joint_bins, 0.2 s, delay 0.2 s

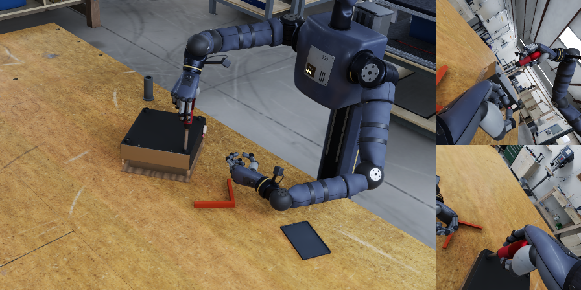R joints 84 17 -64 73 68 -79 12, 649 -23 252, -3 -7 -100, 78 63 -7, 22, tips 15 31 124, 23 68 126, 6 68 125, -10 43 56, -22 42 51. L joints 26 32 -31 75 140 -64 -2, 518 96 132, -45 -88 17, -89 46 0, 3, tips 18 -34 106, 18 -60 108, 6 -43 74, -10 -40 66, -21 -39 60. Torso joints 631. Base. Camera 1475 1273 1152, -49 -67 -55, -83 56 6

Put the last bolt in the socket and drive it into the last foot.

128 129 128 129 128 128 128 15 129 128 128 128 128 128 128 128 128 128 128 128 128 128 128 128 128 128 129 128 129 128 7 128 128 128 128 128 128 128 128 128 128 128 128 128 128 128 128 128 128 128
